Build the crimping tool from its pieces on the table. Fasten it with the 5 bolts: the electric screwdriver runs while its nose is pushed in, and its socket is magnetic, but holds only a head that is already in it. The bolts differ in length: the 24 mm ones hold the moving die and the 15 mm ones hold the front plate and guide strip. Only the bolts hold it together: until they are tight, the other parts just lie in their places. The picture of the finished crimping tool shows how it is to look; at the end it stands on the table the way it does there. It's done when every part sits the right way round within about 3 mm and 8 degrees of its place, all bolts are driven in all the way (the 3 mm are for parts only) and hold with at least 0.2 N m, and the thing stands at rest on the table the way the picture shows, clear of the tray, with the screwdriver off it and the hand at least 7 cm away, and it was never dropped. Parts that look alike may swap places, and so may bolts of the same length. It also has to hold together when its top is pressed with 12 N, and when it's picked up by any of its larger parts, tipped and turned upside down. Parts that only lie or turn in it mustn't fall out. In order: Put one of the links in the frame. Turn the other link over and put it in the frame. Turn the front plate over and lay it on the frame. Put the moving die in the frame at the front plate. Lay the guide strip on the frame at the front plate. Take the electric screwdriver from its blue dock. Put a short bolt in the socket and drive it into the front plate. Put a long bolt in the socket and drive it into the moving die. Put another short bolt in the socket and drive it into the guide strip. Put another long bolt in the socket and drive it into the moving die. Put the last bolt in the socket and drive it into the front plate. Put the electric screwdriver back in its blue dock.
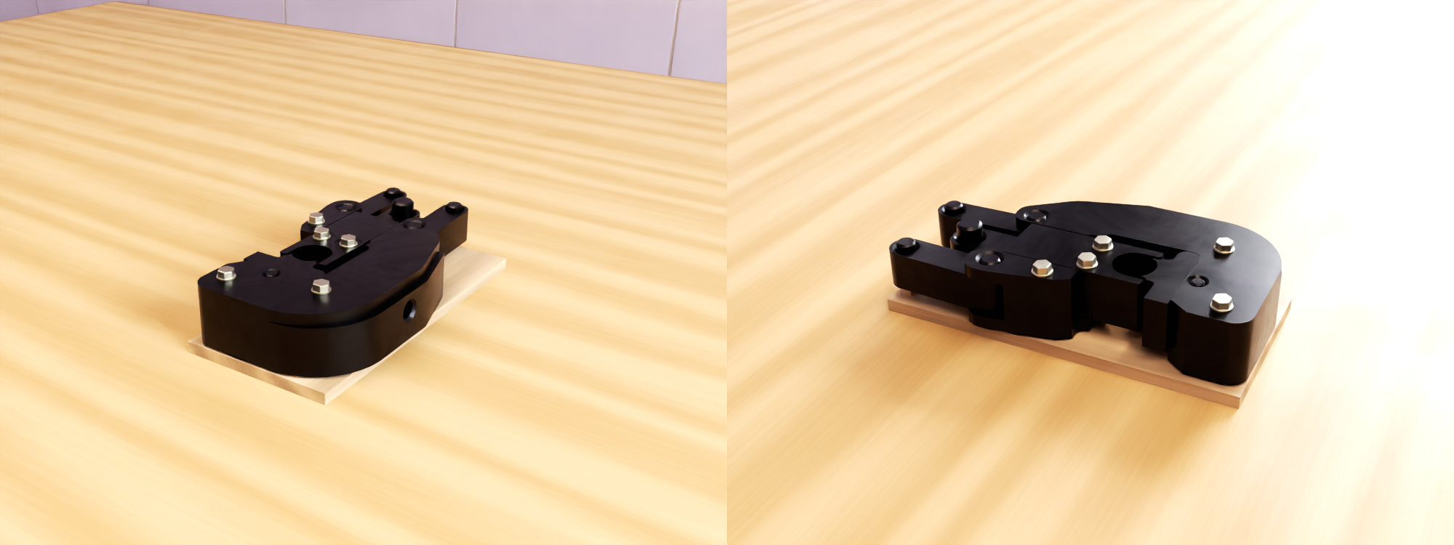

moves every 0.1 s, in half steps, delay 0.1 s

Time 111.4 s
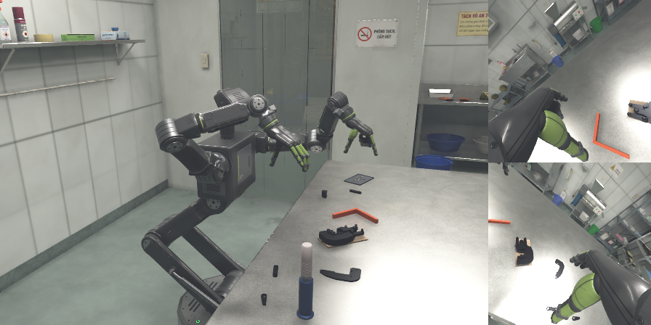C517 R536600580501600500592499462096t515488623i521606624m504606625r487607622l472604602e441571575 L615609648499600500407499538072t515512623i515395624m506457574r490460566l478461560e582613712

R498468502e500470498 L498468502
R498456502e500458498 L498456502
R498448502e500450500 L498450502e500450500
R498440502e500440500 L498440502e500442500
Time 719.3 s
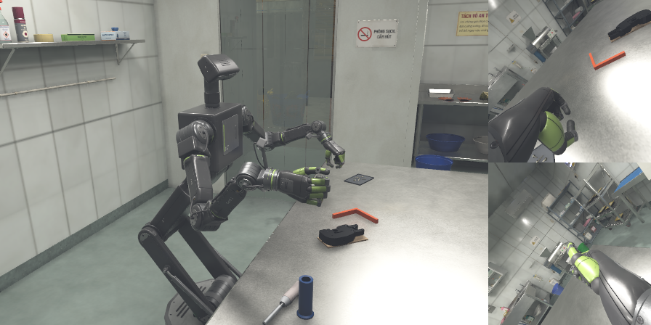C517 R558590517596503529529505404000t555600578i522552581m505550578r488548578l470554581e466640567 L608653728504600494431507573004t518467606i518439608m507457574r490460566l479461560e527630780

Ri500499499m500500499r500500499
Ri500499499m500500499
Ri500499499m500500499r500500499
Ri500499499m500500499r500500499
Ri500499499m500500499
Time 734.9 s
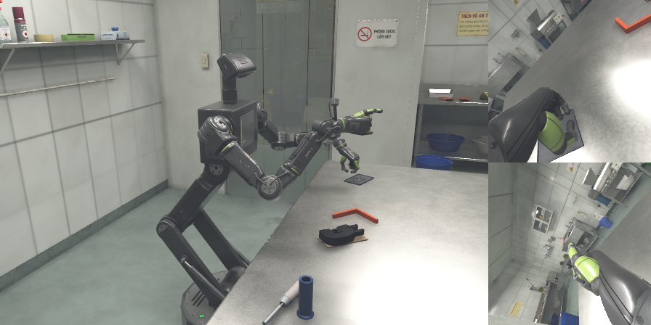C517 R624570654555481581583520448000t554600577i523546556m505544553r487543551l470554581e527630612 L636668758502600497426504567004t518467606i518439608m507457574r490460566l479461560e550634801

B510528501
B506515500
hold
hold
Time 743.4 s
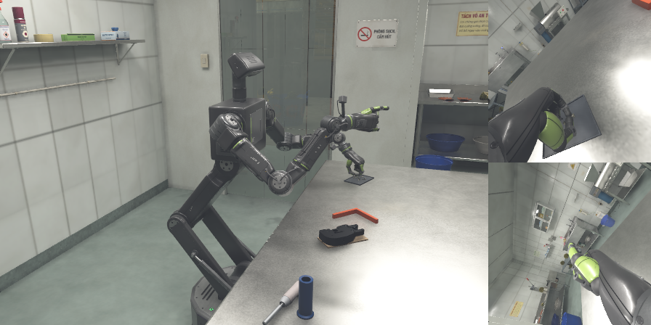C517 R631570662555480581583520449000t554600577i523546556m505544553r487543551l470554581e532630618 L643676763502600497423503564000t518460605i519446607m507455563r490457556l478458551e554637805

Li501505497
hold
hold
hold
hold
hold
hold
hold
hold
hold
hold
hold
hold
hold
hold
hold
Lt500496498
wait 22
Lt500496499
hold
hold
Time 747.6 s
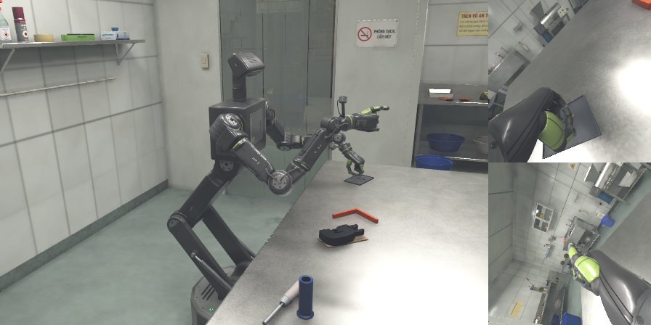C517 R631570662555480581583520449000t554600577i523546556m505544553r487543551l470554581e532630618 L643677763502600497423503564000t518459605i519446607m507455563r490457556l478458551e554637805

Li501506496
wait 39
L498498498
L498510498
L498522498
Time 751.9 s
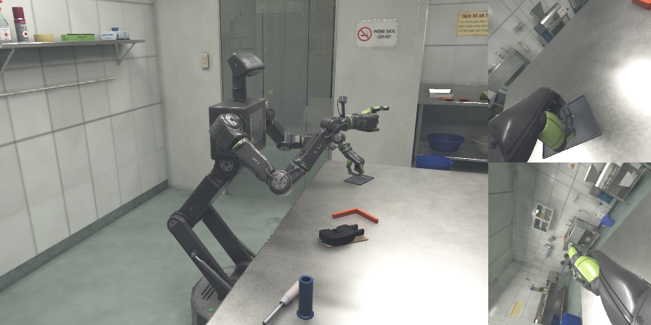C517 R631570662555480581583520449000t554600577i523546556m505544553r487543551l470554581e532630618 L643678763502600497423503563000t518459605i519446607m507455563r490457556l478458551e554637805

L498526498
L498522498
L498516498
L498512498
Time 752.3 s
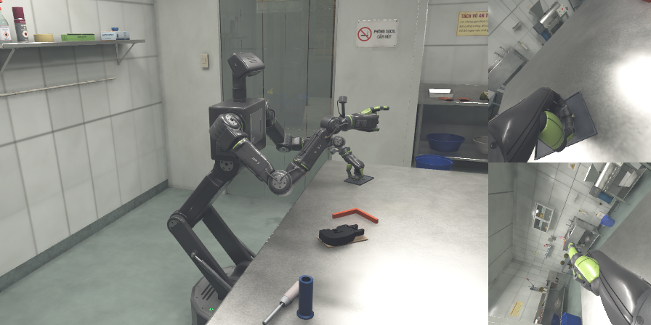C517 R631570662555480581583520449000t554600577i523546556m505544553r487543551l470554581e532630618 L643683763502600497423503563000t518459605i519446607m507455563r490457556l478458551e553639803

hold
L496504499t501499500i501504497
Lt501500501m500500502r500501502l500500501
Lm500501503r500501503l500501502
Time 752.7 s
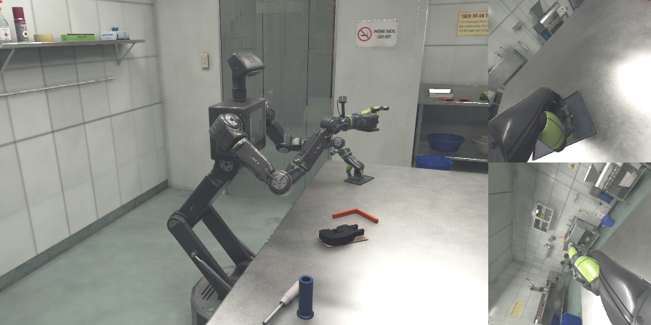C517 R631570662555480581583520449000t554600577i523546556m505544553r487543551l470554581e532630618 L643683763502600497423504563000t518460605i519446607m507455563r490457556l478458551e553639803

Lt500498500
Lt500497499
Lt500498499i500503498
Lt500499500i500501500r500500499
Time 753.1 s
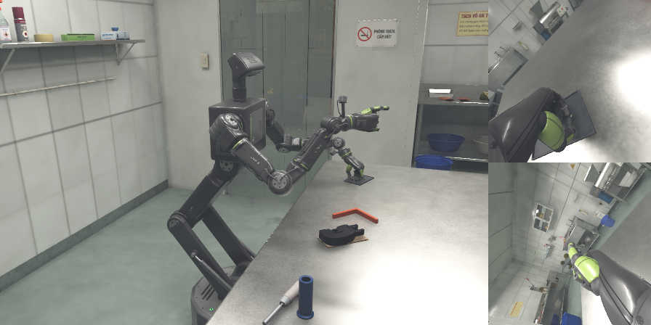C517 R631570662555480581583520449000t554600577i523546556m505544553r487543551l470554581e532630618 L643684763502600497423503563000t518460606i519446606m507456565r490458559l478459553e553639803

Lt500502500i500499500m500500499
Lt500504500i500496500
Lt500505501
Lt500504501
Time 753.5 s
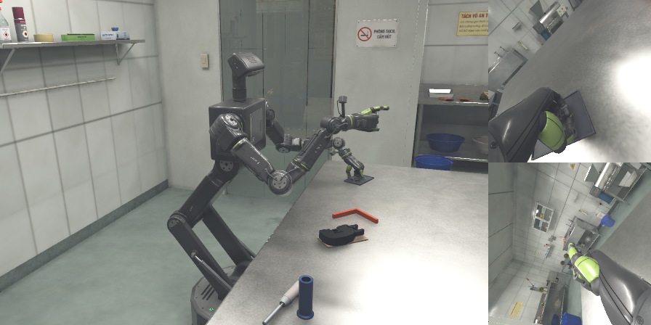C517 R631570662555480581583520449000t554600577i523546556m505544553r487543551l470554581e532630618 L643684763502600497423503564000t518462605i519444606m507456565r490458558l478459553e553639803

hold
Lt500503501
Lt500504502
hold
L498496500
L498488500
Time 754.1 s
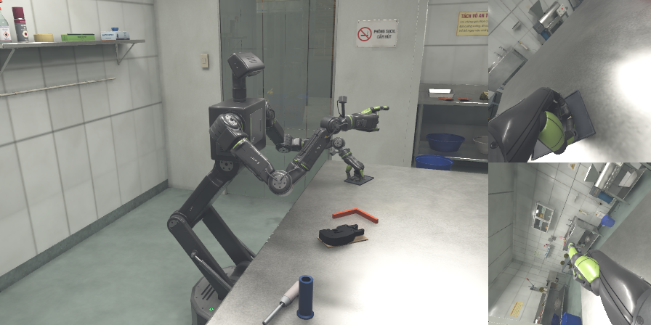C517 R631570662555480581583520449000t554600577i523546556m505544553r487543551l470554581e532630618 L643684763502600497423503564001t518465605i519442606m507456565r490458558l478459553e553639803

L498478500
L498462498i499499500m500500503r500500502l500500501
L496452499i499498501m500500506l501501504
L496454501r500503504
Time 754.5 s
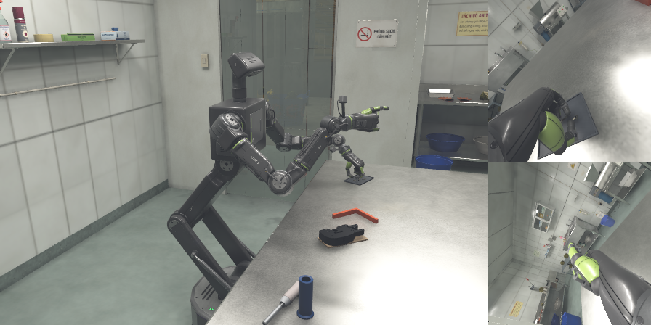C517 R631570662555480581583520449000t554600577i523546556m505544553r487543551l470554581e532630618 L643677763502600497423503564003t518467607i518441606m507456567r490458559l478460554e553637805

L498464500m499500506r500502504l501501504
L500480498i500499501m499501503r500502504
Lm500500502r500500502l500500502
Lm500500502r500500502l500500502
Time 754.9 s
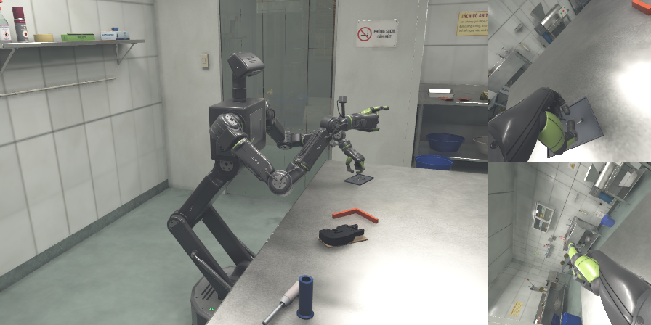C517 R631570662555480581583520449000t554600577i523546556m505544553r487543551l470554581e532630618 L643673763502600497423503563004t518467607i518439608m506457573r490460564l479461558e554636806

Lr500500502
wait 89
Ri500500499m500501499
Rt503497502i500496502m500500499
Rt515481514i498488525m500494512r501496504l501500501
Rt515450534i497501555m500501547r502491528l502504512
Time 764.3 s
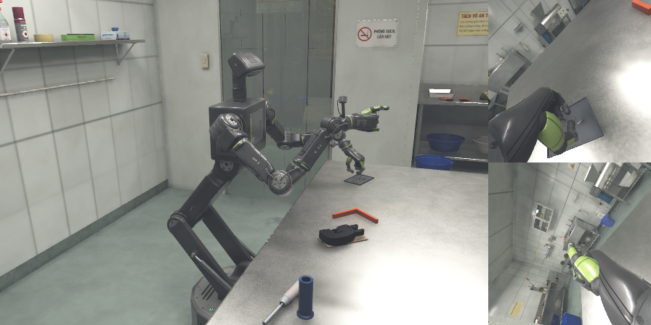C517 R631570662555480581583520449000t559596581i522539561m505542554r487542551l470554581e532630618 L643673763502600497423503564004t518467607i518439608m506457574r490460566l479461560e554636806

Rt489420544i498541567m499533569r502516563l503521524
Rt449410533i499567545m499561559r499563566l502542521
Rt447433515i501556515m499557528r498572542l501542509
Ri501531497
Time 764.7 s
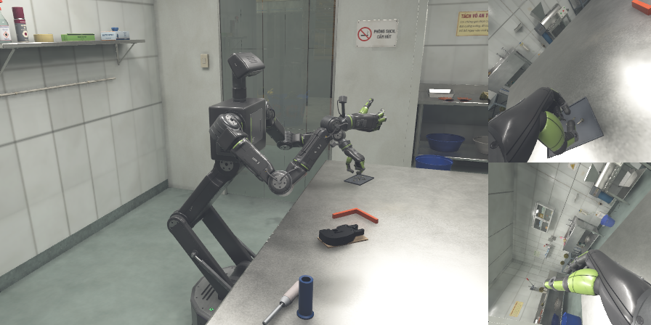C517 R631570662555480581583520449074t528502627i520593627m504590627r488587624l472593606e532630618 L643673763502600497423503564004t518467607i518439608m506457574r490460566l479461560e554636806

Rt489485497i501512497m500516499
Rt495494498m500510499r500506498l500504498
Rr500503499
Rt498499500l500503499
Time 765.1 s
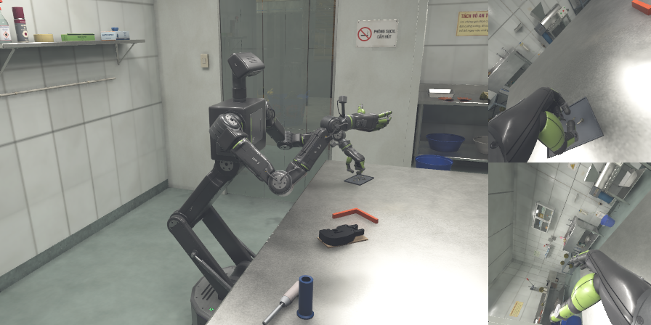C517 R631570662555480581583520449096t516487623i521606624m504606625r487606621l472603603e532630618 L643673763502600497423503564004t518467607i518439608m506457574r490460566l479461560e554636806

hold
Rl501500500
Rl500499500
Rl500500501
hold
Rl500499501
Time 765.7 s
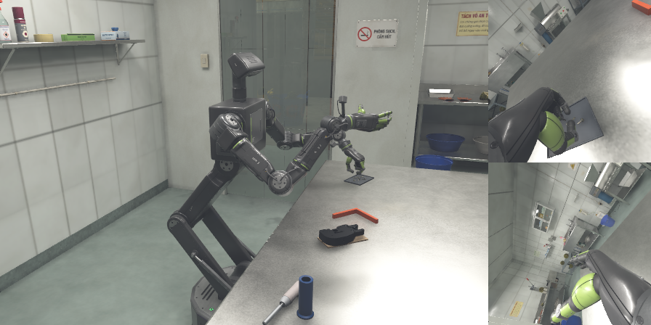C517 R631570662555480581583520449096t515488623i521606624m504607625r487607621l472604602e532630618 L643673763502600497423503564004t518467607i518439608m506457574r490460566l479461560e554636806

Rl500499500
Rl500501499
hold
hold
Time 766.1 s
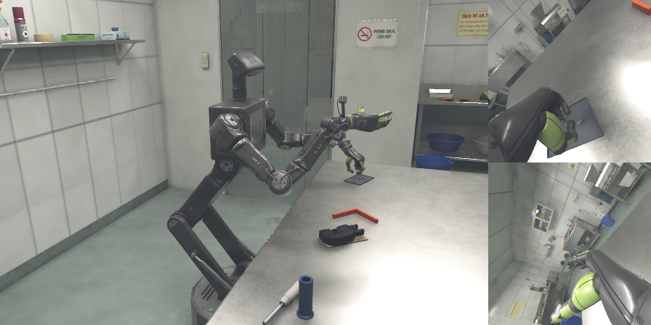C517 R631570662555480581583520449096t515488623i521606624m504607625r487607621l473601604e532630618 L643673763502600497423503564004t518467607i518439608m506457574r490460566l479461560e554636806

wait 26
R490502492496500501500t500516501i500489501m500488500r500488500l500489505 L496486499
R477508479490500502500i500488501 L493470497
R461518462482500504500t500514501i500487500m500488500r500488500l500489504 L484448493500504498500
R445524447475500508500t500511500i500489500m500488500r500488500l500494501 L472430484497508497500
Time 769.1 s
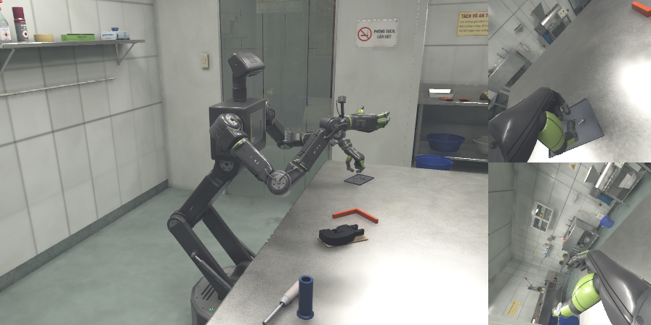C517 R628572659555485582583518448078t515502624i521594626m504596625r487596621l473591608e528630613 L642669763502600497423503564004t518467607i518439608m506457574r490460566l479461560e554634808

R435530439469500509500t500506500i500488500m500488500r500488500l500495500 L460420478495512497500
R428534436465500510500t500505500i500495500m500490500r500495500l500496500 L453416474495516497500
R427536432465500510500t500504500i500496500r500495500 L448414471493516495500
R429536428465500510500t500503500i500499500m500500499 L446416471493516495500
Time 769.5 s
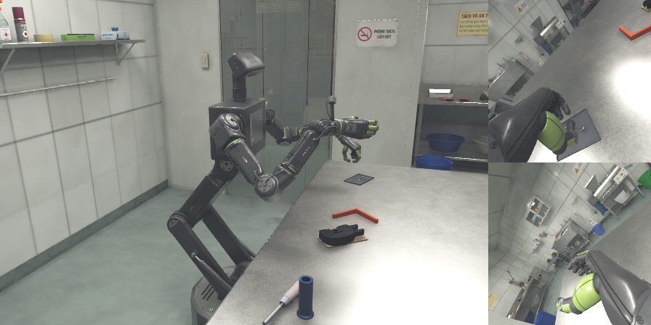C517 R614580645556508582582511443059t515509624i521583625m504583625r487585622l473585609e513627597 L634652758505600494430508571004t518467607i518439608m506457574r490460566l479461560e552630813

R427534428465500510500t500508500i500495500m500499500 L446416471493516495500
R427534430463500510500t500514498i500492499m500497499e405464443 L448416471493516497500
R427536432463500510500t501517498i500490499m500495500 L448416469495518497500
R426536435465500510500t500495500i500503500m500500501 L448414469495518495500
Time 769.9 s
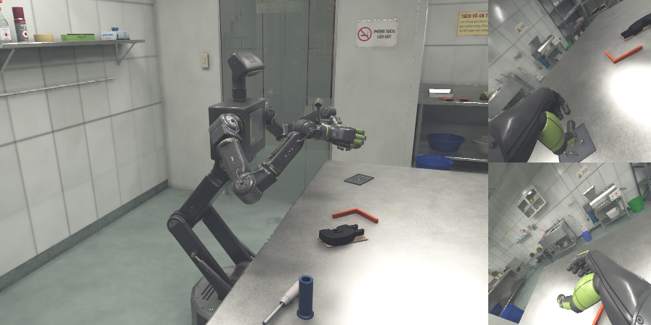C517 R599589630555534576581501441043t515520624i521577625m504581625r487582622l473584609e493620585 L623634751507599488439514578004t518467607i518439608m506457574r490460566l479461560e553625816

R428534434465500510500 L450416470493516495500
R429532432465500510500m500502500 L453420474493514497500
R432536433465500510500i500502500 L462434478495512497500
R434544435466500512500 L472452486496510499500
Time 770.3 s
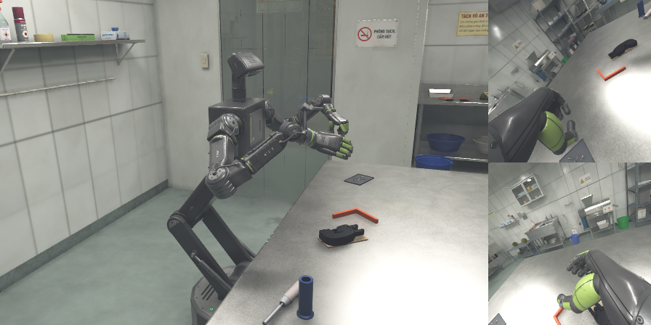C517 R583598614552556564581492441053t515513624i521581625m504581625r487582622l473584609e471610580 L613617745510598483449519584004t518467607i518439608m506457574r490460566l479461560e557619817

R441550439466502514500 L482472494498506500500
R451554447468502513500e436466506 L491486498
R456558450470502513500e458514515
R462570447472504514500
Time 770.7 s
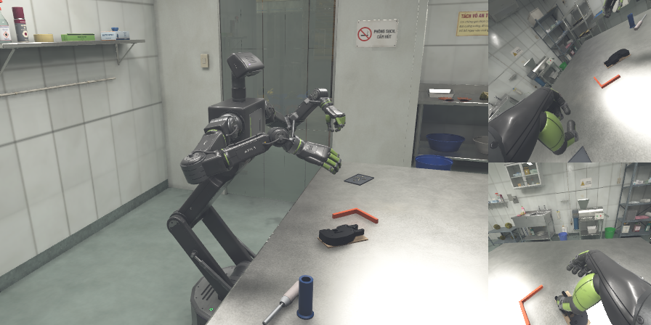C517 R572610601547574548581485444054t515512624i521581625m504581625r487582622l473584609e456603581 L609612743510598482452520585004t518467607i518439608m506457574r490460566l479461560e558617817

R465578446471506517500
R465582446471506517500
R464584447471506517500
R464582449469506517500
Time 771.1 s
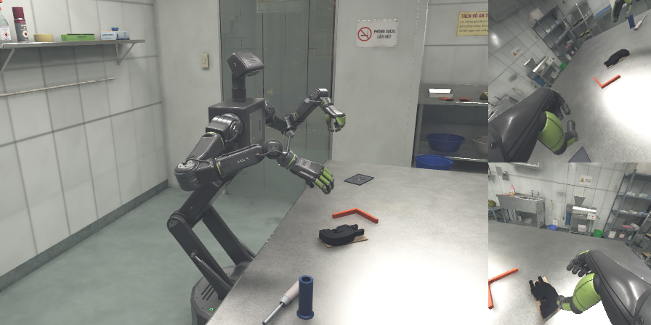C517 R565625590540586531581482444054t515512624i521581625m504581625r487582622l473584609e452609584 L610612743509598482452520585004t518467607i518439608m506457574r490460566l479461560e558617817

R466580450469506517500
R468580450471508517500
R471582451471508517500
R474578455471506517500
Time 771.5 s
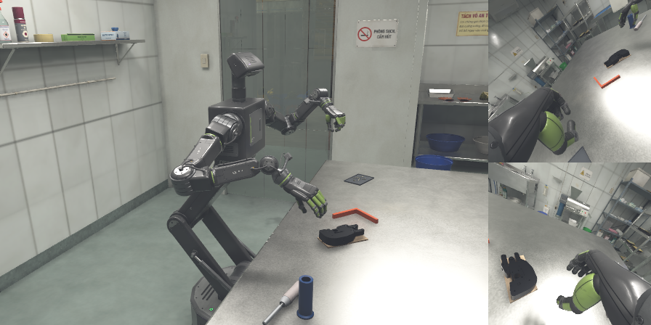C517 R557644578530595509581480444054t515512624i521581625m504581625r487582622l473584609e447614588 L609612743509598482452520585004t518467607i518439608m506457574r490460566l479461560e558618817

R475570462474504514500
R481552469480504511500
R485534481487502507500
R492516490
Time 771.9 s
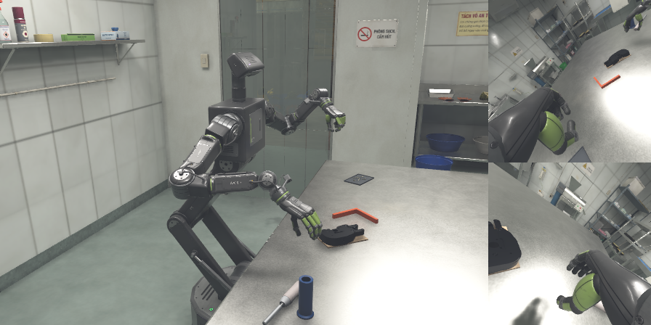C517 R551660568519597489581478445054t515512624i521581625m504581625r487582622l473584609e445619591 L609612743509598482452520585004t518467607i518439608m506457574r490460566l479461560e558618817

Re500496498
hold
hold
hold
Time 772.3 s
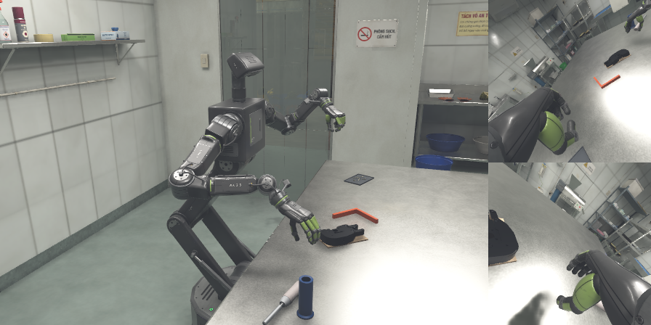C517 R550661567519597488581478446054t515512624i521581625m504581625r487582622l473584609e445618591 L609612743509598482452520585004t518467607i518439608m506457574r490460566l479461560e558618817

hold
B500494500
B499483500
R499500496 B499470500
B499458500
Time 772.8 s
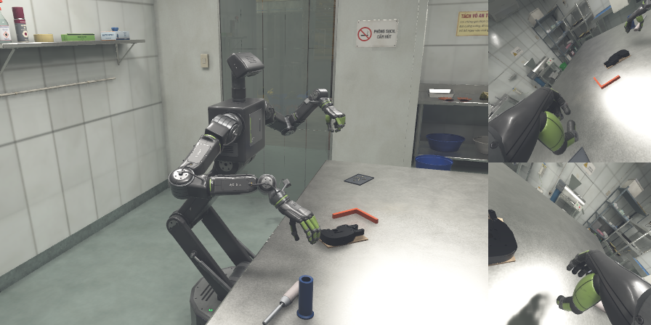C517 R549660564518597487581478446054t515512624i521581625m504581625r487582622l473584609e442618585 L608612741509598481452521585004t518467607i518439608m506457574r490460566l479461560e556617811

R496504491500500500500 B499449500
B498444501
B498442501
B498444500
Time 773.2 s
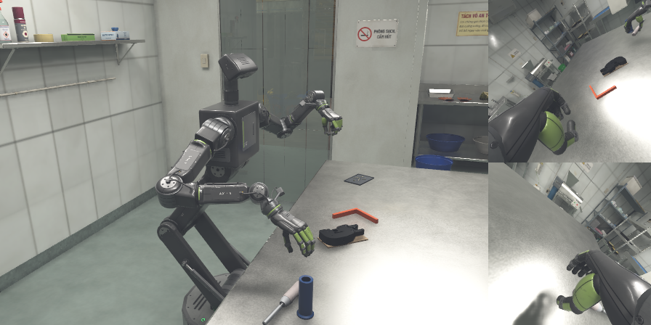C517 R540661542518597487581478446054t515512624i521581625m504581625r487582622l473584609e434618563 L599612718509598482452520585004t518467607i518439608m506457574r490460566l479461560e546617790

B498448500
B498456500
B499466500
B500478500
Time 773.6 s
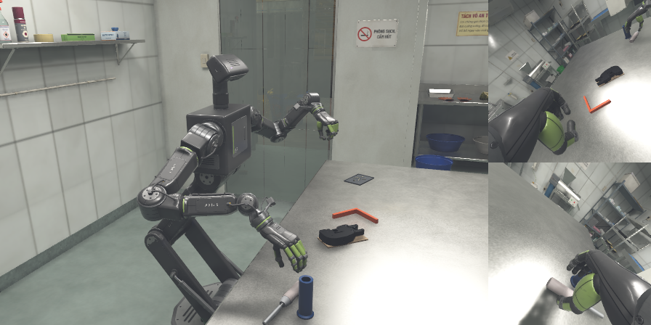C517 R532661524519597488581478446054t515512624i521581625m504581625r487582622l473584609e427618548 L591611700509598482452520585004t518467607i518439608m506457574r490460566l479461560e540618775

hold
L504502507
hold
hold
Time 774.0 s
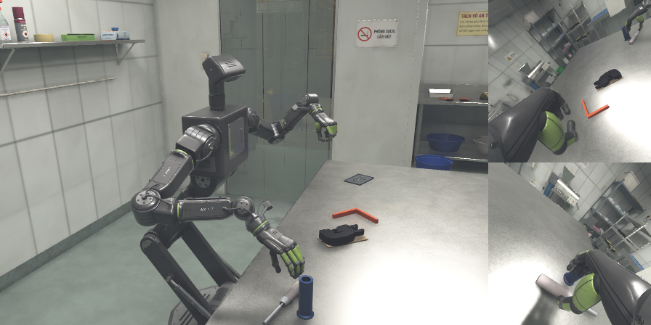C517 R531661520518597487581478446054t515512624i521581625m504581625r487582622l473584609e426618543 L590612696509598482452520585004t518467607i518439608m506457574r490460566l479461560e538618770

L497496495500502498500
hold
L498498498500500500500
hold
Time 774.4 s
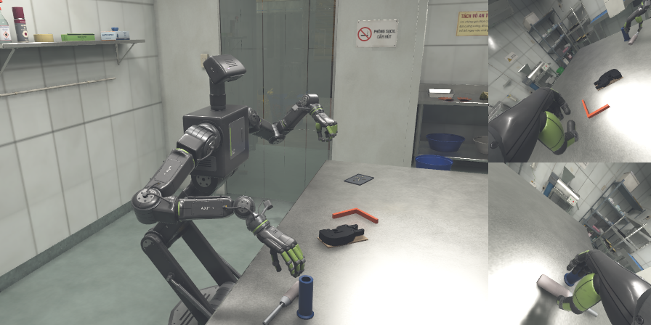C517 R531661519518597487581478446054t515512624i521581625m504581625r487582622l473584609e425618543 L589612696510598482453521586004t518467607i518439608m506457574r490460566l479461560e538618770

L500500502
hold
hold
hold
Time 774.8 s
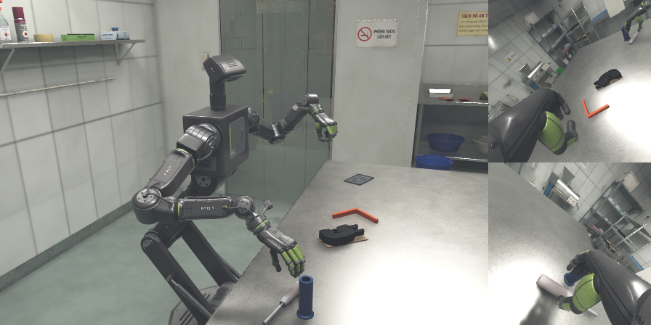C517 R531661519518597487581478446054t515512624i521581625m504581625r487582622l473584609e425618543 L589612696510598482452521585004t518467607i518439608m506457574r490460566l479461560e538618770

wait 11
R500500500
R504516499500502500500
R508536498
R512550497500504500500
R512556497
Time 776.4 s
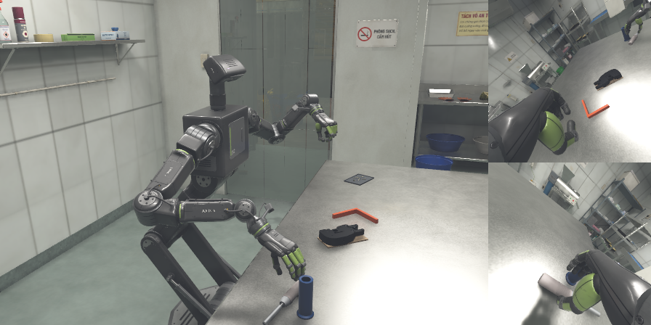C517 R532667519518598487581478445054t515512624i521581625m504581625r487582622l473584609e428623545 L589612696510598482452521585004t518467607i518439608m506457574r490460566l479461560e538618770

R510548498
R505534497
R503524497
R504522499
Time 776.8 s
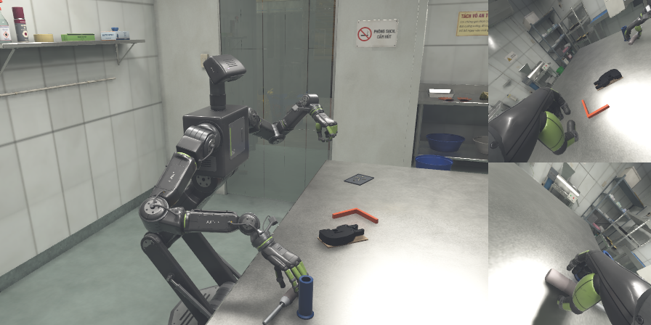C517 R534676518518598487580478444054t515512624i521581625m504581625r487582622l473584609e430628547 L589612696510598482452521585004t518467607i518439608m506457574r490460566l479461560e538618770

R504512499
hold
R498504500500502500500
hold
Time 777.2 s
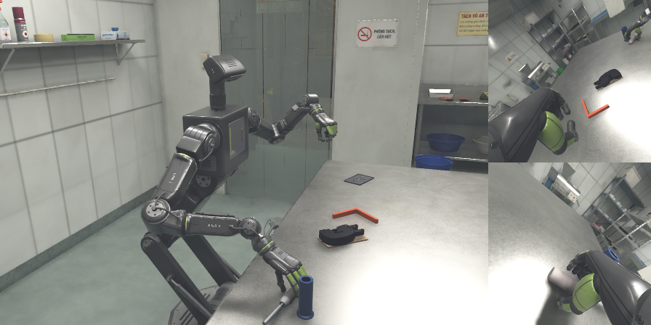C517 R534678518518598487580478444054t515512624i521581625m504581625r487582622l473584609e431630548 L589612696510598482452521585004t518467607i518439608m506457574r490460566l479461560e538618770

Rt500501500
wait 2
Rt500506500i500495500m500495500r500495500l500495500
hold
Ri500495500r500495500l500495500
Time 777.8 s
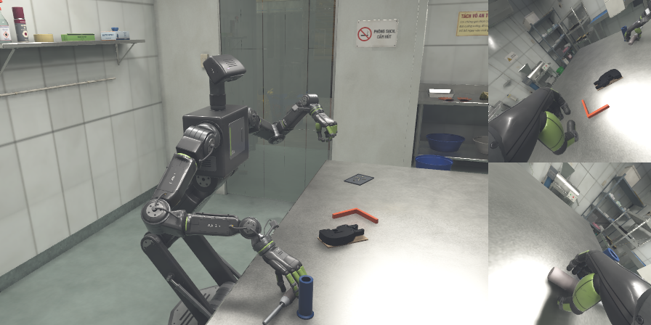C517 R534678518518598487580478444049t515514624i521578625m504578625r487578622l473580609e431630548 L589612696510598482452521585004t518467607i518439608m506457574r490460566l479461560e538618770

Ri500495500m500496500r500495500l500495500
Rt500504500i500495500m500496500r500495500l500495500
Rt500505500i500495500m500496500r500495500l500495500
Ri500495500m500496500r500495500l500495500
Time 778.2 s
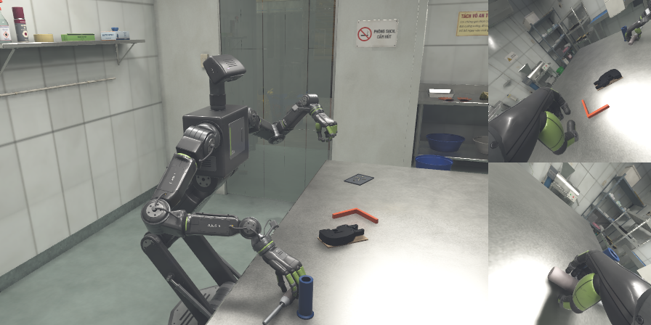C517 R534678518518598487580478444041t515516624i521572625m504573625r487572622l473574609e431630548 L589612696510598482452521585004t518467607i518439608m506457574r490460566l479461560e538618770

Rt500505500i500495500m500496500r500495500l500495500
Rt500505500i500495500m500496500r500495500l500495500
Rt500505500i500495500m500496500r500495500l500495500
Rt500505500i500495500m500496500r500495500l500495500
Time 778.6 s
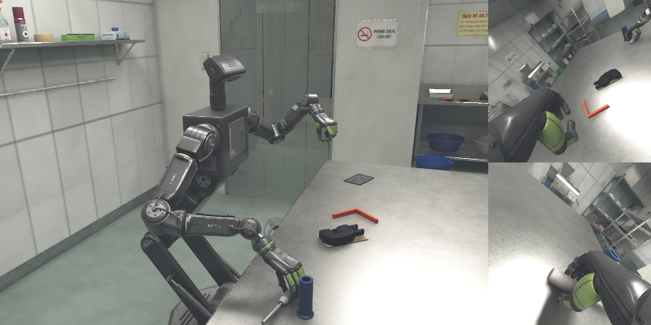C517 R534678518518598487580478444032t515520624i521566625m504568625r487566622l473568609e431630548 L589612696510598482452521585004t518467607i518439608m506457574r490460566l479461560e538618770

Rt500505500i500495500m500496500r500495500l500495500
Rt500501500i500499500m500496500r500495500l500495500
Ri500501500m500496501r500500499l500495500
Rm500496501r500501499l500495500
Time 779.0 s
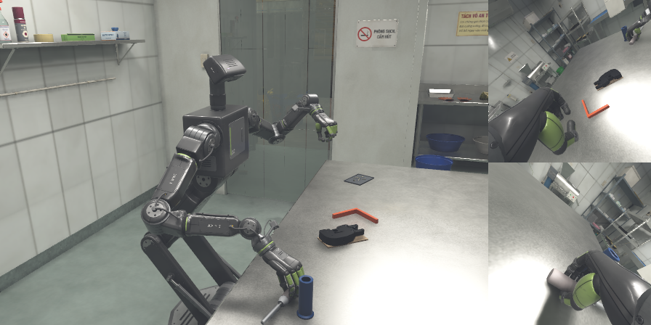C517 R534678518518597487580478444028t515521625i521564626m504564625r487563622l472562609e431630548 L589612696510598482452521585004t518467607i518439608m506457574r490460566l479461560e538618770

Rt501507499i500496499m500500499r500498499l500498500
Rt502521495i499489497m500497497r500498500 L498498500
Rt503533489i499483494m500493496r501497499l500501500
Rt504537486i499481493m500490496r501495499
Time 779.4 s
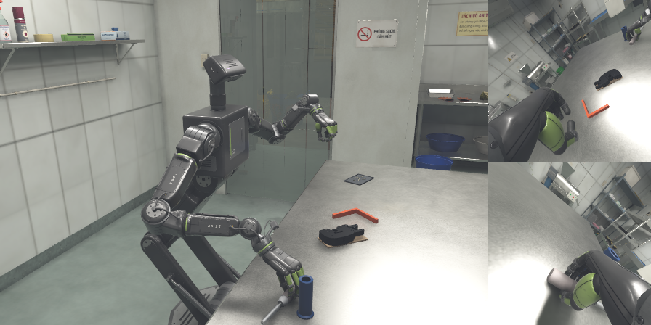C517 R534678518518598487580478444025t515524624i521563625m504564625r487564622l472560609e431630548 L589612696510598482452521585004t518467607i518439608m506457574r490460566l479461560e538618770

Rt504535487i499480493r501494498
hold
hold
R498500498
